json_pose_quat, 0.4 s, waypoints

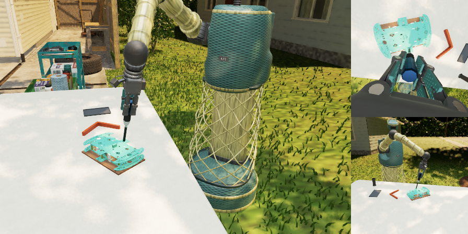R 920 -128 210, -8 -26 -96, -64 -73 25, 26. Base. Camera 1685 488 599, -81 -43 -40, -48 88 3
{"arm": {"position": [0.920, -0.128, 0.210], "rotation": [0.136, 0.929, -0.345, 0.006], "gripper": 0.026}, "base": [0.000, 0.000, 0.000]}

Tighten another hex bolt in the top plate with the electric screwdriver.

{"arm": {"position": [0.927, -0.098, 0.199], "rotation": [0.228, 0.913, -0.336, 0.022], "gripper": 0.000}}
